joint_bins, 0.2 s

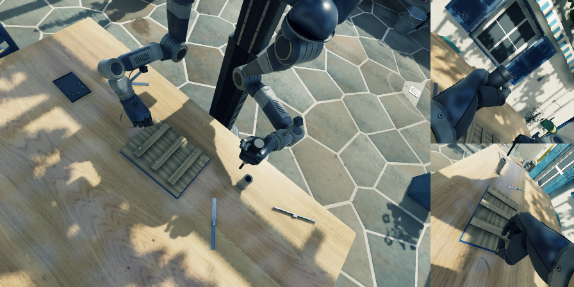R joints 15 11 -15 91 40 -96 -78, 403 -111 94, 0 0 -100, 11 99 0, 2, tips 18 35 107, 18 60 108, 6 44 74, -10 40 66, -21 39 59. L joints 64 -22 4 112 100 -91 -4, 336 250 311, 49 -87 8, -86 -50 -13, 0, tips 36 -63 103, 20 -36 70, 5 -34 70, -9 -30 65, -21 -29 63. Torso joints 659. Base. Camera 661 304 907, -42 -15 -89, -63 76 17

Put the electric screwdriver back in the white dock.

129 128 128 128 128 128 127 5 128 128 128 128 128 128 128 128 128 128 128 128 128 128 128 128 127 128 129 128 128 128 0 128 128 128 128 128 128 128 128 128 128 128 128 128 128 128 128 129 157 128
